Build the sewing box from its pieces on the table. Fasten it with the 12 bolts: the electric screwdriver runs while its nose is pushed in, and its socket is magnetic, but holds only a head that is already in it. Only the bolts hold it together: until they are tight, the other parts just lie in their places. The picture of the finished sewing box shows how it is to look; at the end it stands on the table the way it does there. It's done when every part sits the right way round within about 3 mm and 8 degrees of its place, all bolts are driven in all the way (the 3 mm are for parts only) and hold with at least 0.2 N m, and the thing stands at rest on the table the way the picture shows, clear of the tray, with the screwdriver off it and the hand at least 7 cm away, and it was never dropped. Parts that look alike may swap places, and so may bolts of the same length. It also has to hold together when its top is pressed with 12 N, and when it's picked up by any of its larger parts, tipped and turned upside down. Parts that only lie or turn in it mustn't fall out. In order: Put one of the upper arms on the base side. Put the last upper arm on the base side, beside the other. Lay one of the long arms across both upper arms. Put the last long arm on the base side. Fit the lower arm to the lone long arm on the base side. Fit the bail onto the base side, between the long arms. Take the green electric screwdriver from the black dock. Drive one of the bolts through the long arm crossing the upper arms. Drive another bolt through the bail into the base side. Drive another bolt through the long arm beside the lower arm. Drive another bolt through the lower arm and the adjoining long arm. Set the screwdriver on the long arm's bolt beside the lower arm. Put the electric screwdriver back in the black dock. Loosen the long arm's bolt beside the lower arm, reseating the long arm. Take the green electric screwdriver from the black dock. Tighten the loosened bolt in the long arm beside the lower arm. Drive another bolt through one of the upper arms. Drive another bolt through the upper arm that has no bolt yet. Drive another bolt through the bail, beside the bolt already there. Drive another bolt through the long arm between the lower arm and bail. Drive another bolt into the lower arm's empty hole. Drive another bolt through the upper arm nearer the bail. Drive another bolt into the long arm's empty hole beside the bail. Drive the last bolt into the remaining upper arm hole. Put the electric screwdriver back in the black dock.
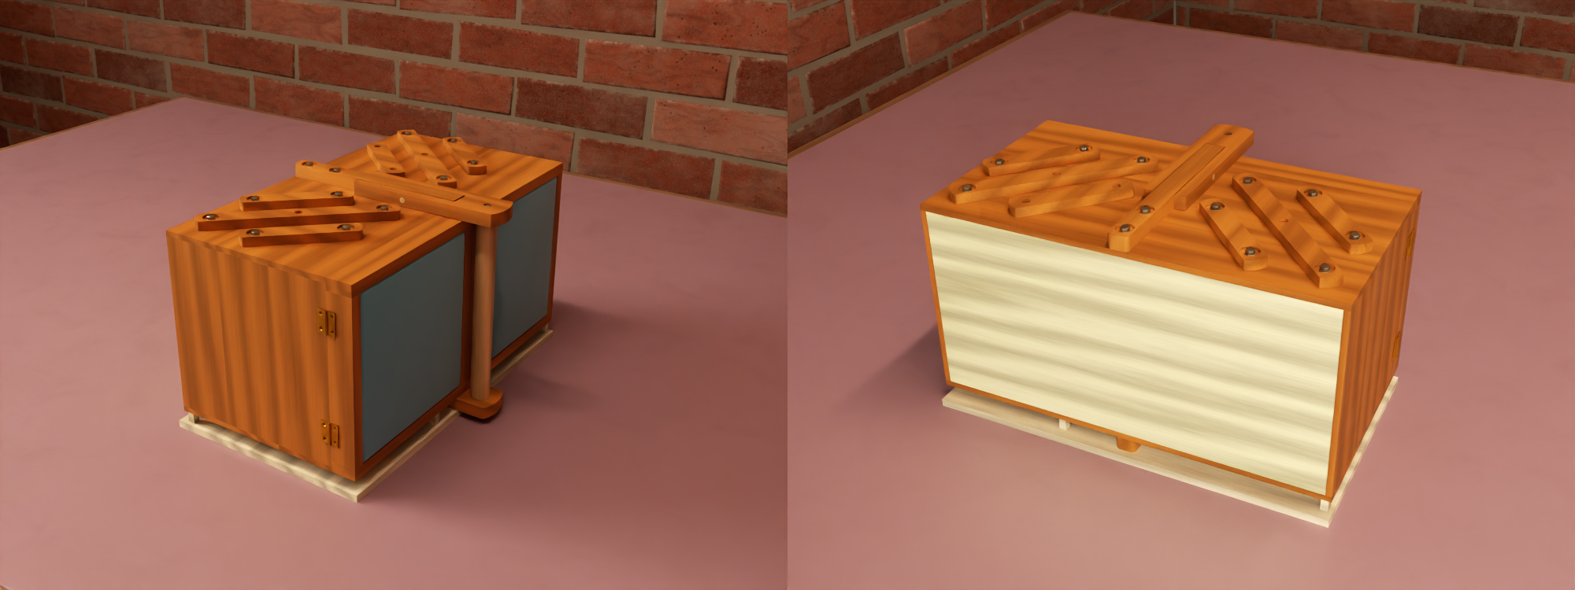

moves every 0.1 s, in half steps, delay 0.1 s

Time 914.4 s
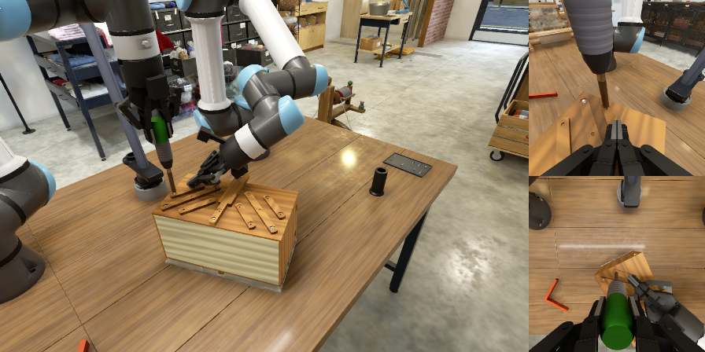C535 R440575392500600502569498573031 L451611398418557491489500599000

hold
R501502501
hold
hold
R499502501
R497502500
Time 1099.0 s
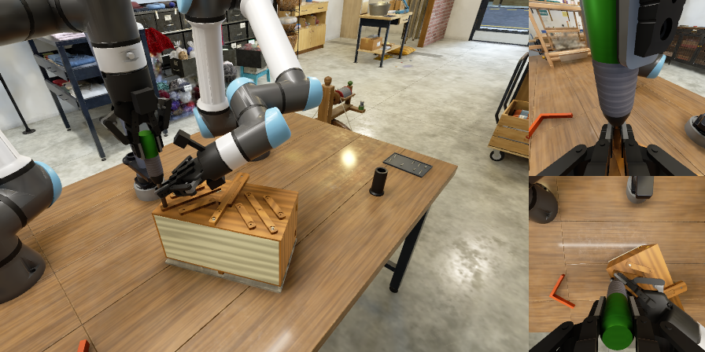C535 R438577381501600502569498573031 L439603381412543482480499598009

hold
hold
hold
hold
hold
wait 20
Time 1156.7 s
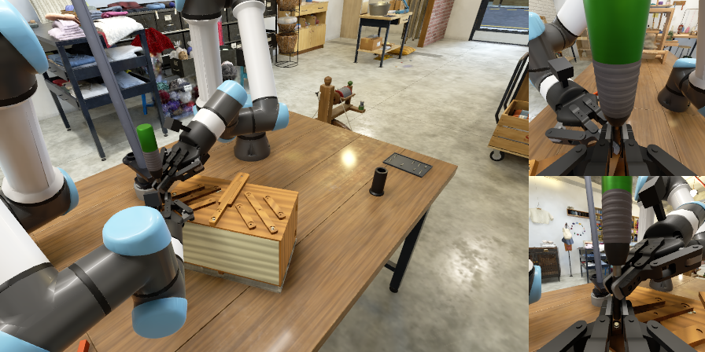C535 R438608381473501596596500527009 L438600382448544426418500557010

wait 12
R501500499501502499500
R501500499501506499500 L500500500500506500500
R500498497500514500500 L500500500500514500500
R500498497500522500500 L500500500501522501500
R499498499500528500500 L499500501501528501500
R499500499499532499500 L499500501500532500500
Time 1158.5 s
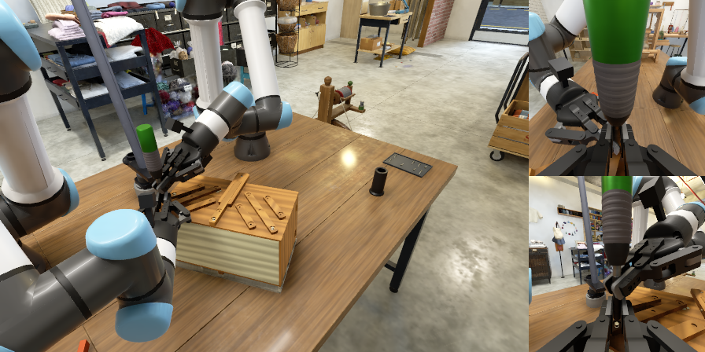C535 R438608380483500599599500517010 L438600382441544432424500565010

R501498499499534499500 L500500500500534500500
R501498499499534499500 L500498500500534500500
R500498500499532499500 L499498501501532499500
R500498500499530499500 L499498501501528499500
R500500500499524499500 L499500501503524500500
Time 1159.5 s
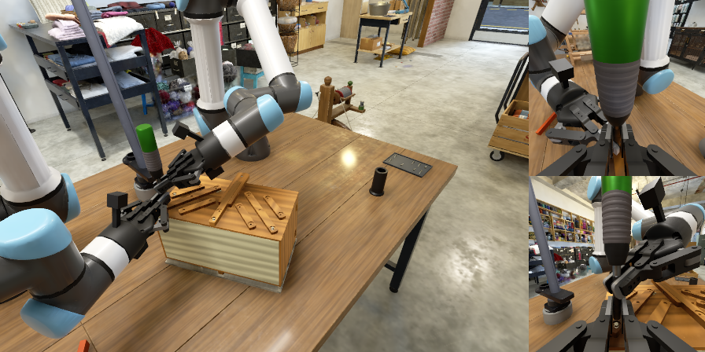C535 R438608380530500596596500470010 L439600381417543465462500592010

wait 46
L499500501
hold
hold
L499498501503500500500
hold
R500500497
hold
hold
hold
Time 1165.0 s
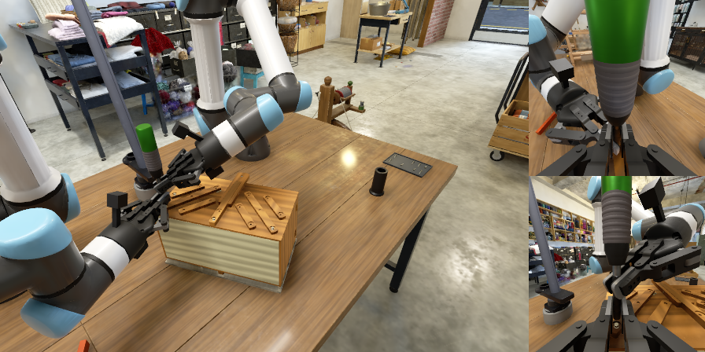C535 R438608380530500596596500470010 L438600382417543465461500592010

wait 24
R500502497 L499502501
R499506499 L499504501
R499508499 L499506501
R499508499 L499506501
R500506497 L499504501
R500506497 L499504501
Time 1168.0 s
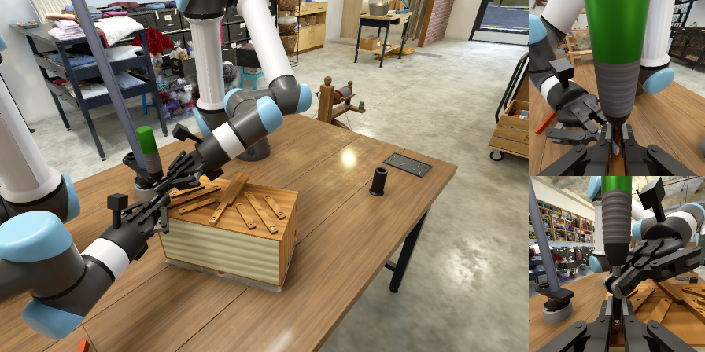C535 R438609380530500596596500470010 L438601382417543465461500592010

R500506497 L500504500
R500506497 L500504500
L500504500
R500504500
hold
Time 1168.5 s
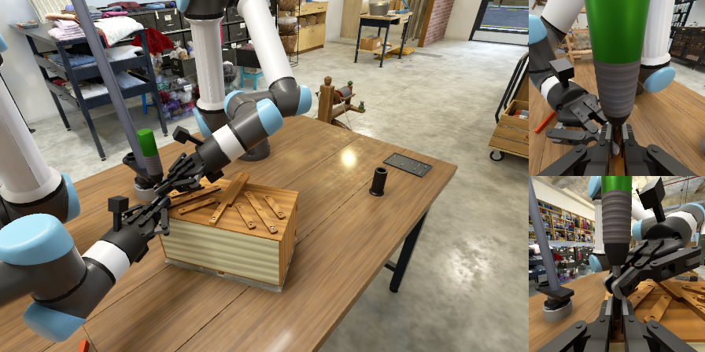C535 R438610380530500596596500470010 L438602381417543465461500592010

R499502499 L499502501
hold
hold
hold
hold
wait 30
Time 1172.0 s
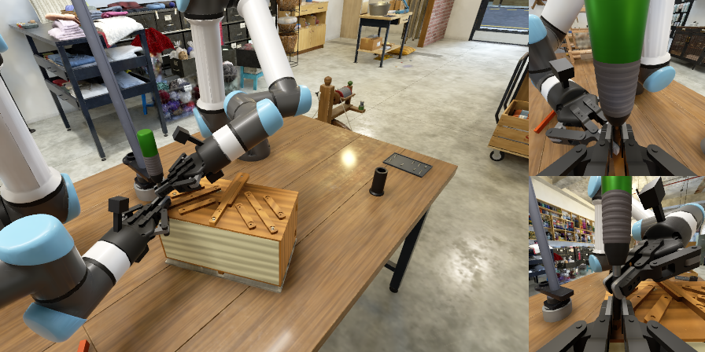C535 R438610380530500595595500470010 L438603381417543465461500592010

hold
hold
hold
hold
hold
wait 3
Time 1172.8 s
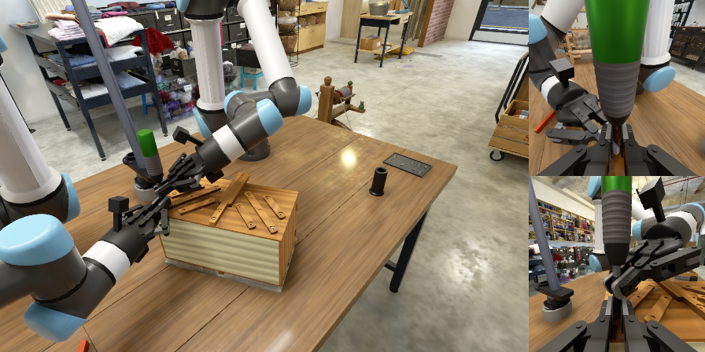C535 R438610380530500595595500470010 L438603381417543465461500592010

hold
hold
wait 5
L500500500
R499500499 L500498500
R499498499497504500500 L500498500500504500500
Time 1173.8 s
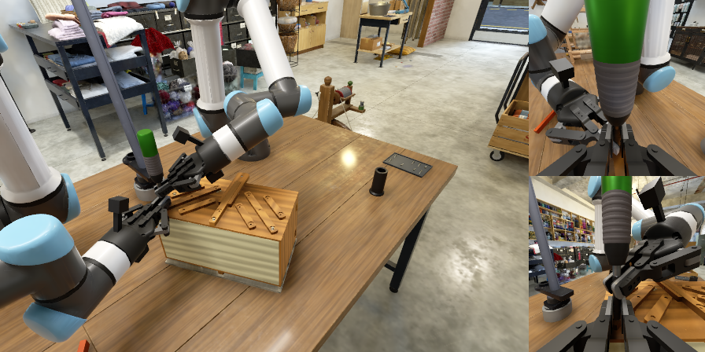C535 R438610380530500595595500470010 L438603381417543465461500592010

R500498500497512500500 L500498500500514500500
R500498500500520500500 L500498500501520499500
R500500500500524500500 L500500500501524499500
R500502500497520500500 L500500500501522499500
R500504500497510500500 L500502500
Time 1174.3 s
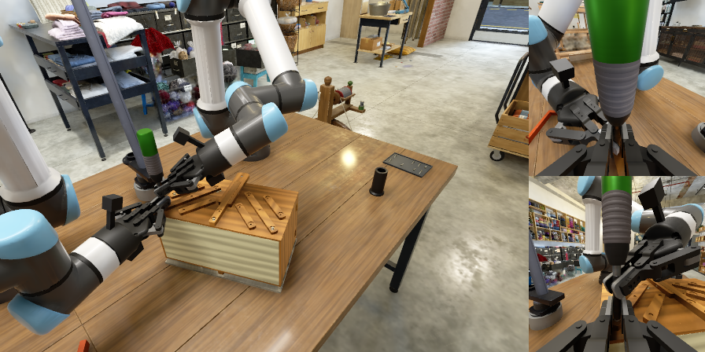C535 R437610380543500590590500457010 L438602381413543477475500597010

R500504500 L500502500
R501504499499496501500 L501502499501498501500
hold
R500504500497496500500 L500502500500496500500
R500504500497496500500
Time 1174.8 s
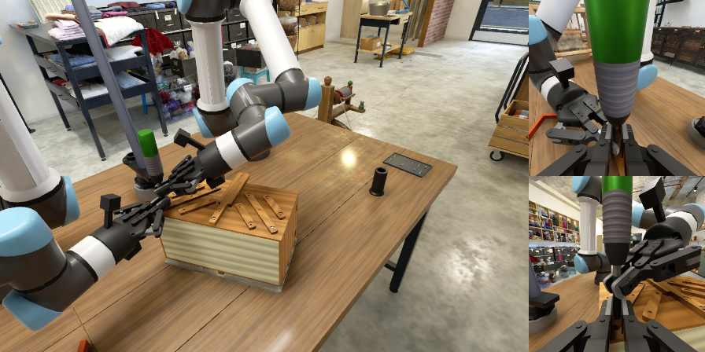C535 R437610380546500589589500454010 L438603381412543481478499598010

R499504501499496501500 L500502500500496500500
R497504500499496501500
L499502499501498499500
R497504500499494499500 L499502499501496499500
R499502499 L500502500500496500500
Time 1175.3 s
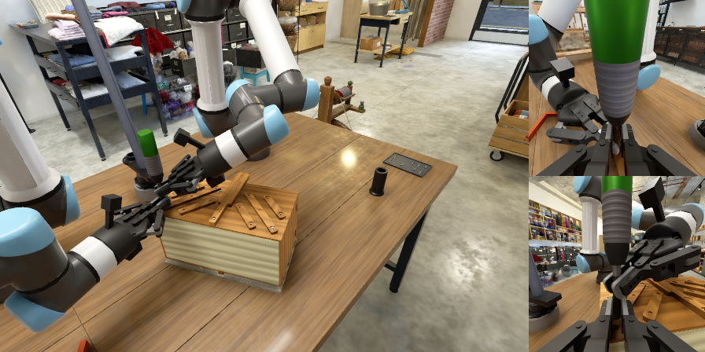C535 R437611380544500590590500456010 L438603381413543478475499597010

R499502499499494501500 L500502500
L500502500500498500500
R499502499499496501500 L500502500500496500500
R500502497499496501500 L500500500500496500500
R500500497500496500500 L500498500500496500500
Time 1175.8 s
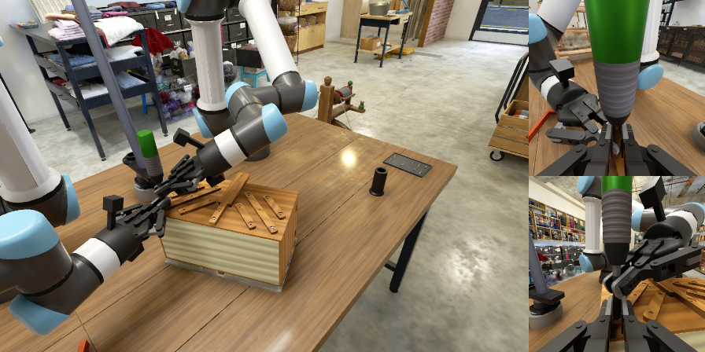C535 R438611380540500592592500460010 L438603381414543474471500596010

R501500499500496500500
R501500499500496500500 L501498501500498500500
R500500500500496500500 L501498501500496500500
R500500500500496500500 L500498503
R499500499500496500500 L500498503500498500500
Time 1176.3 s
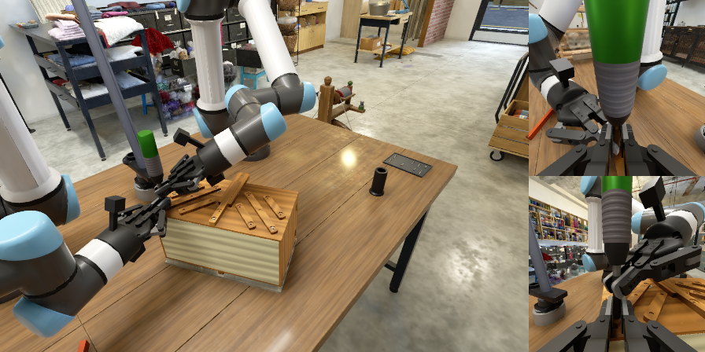C535 R438611380537500593593500463010 L438603381414543472468500595010

R499500499500496500500 L499498501501496501500
R499498499500496500500
R499498499500496500500 L499498501501498501500
R499500499500496500500 L499498501501498501500
R499500499500496500500 L500498500501498501500
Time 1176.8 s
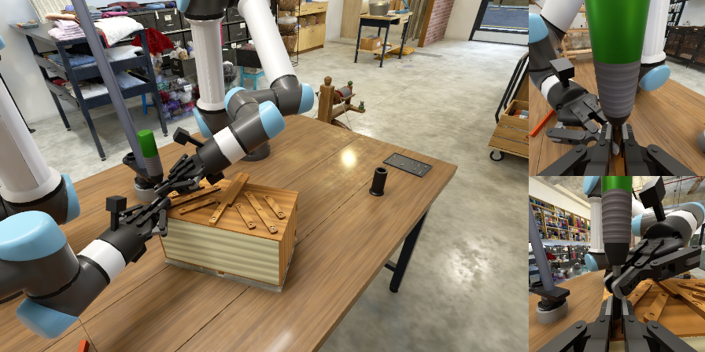C535 R438611380534501594594500466010 L438603381415543469465500594010

R499500499500496500500 L500498500501496501500
R499500499500494500500
L500498500500496500500
R500500500500496500500
R500500500500496500500 L501500501500496500500
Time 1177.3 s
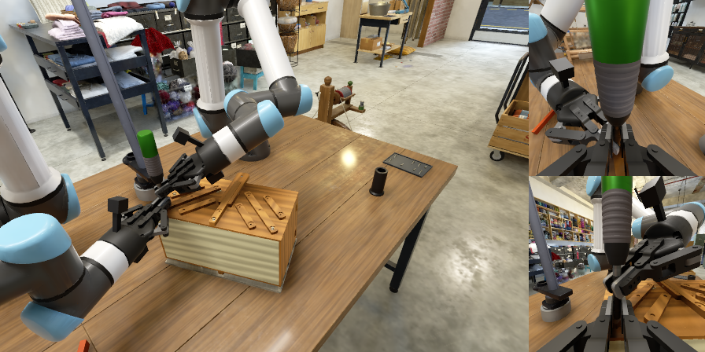C535 R438611380531500595595500469009 L438603381417544466462500593010

R500500500500496500500
R500500500500496500500 L500500503500496500500
R500500500500496500500
R499500501500496500500 L499500501501498501500
R499500501501496499500 L499500501501496501500
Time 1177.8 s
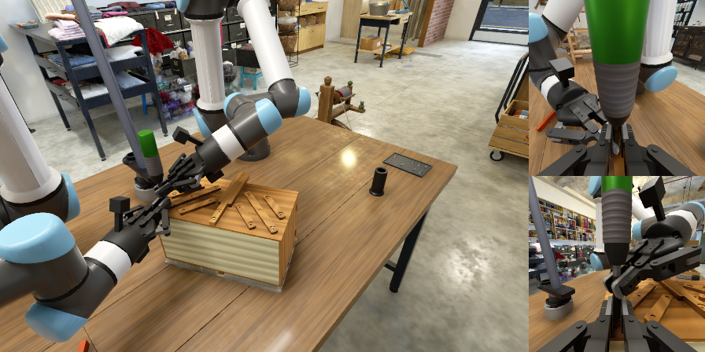C535 R438611380528501596596500472009 L438603381418543464460500591010

R497500500500496500500
R499500499500494500500 L499498501501496501500
hold
R499500499500496500500 L499500501501496501500
R499500499500496500500
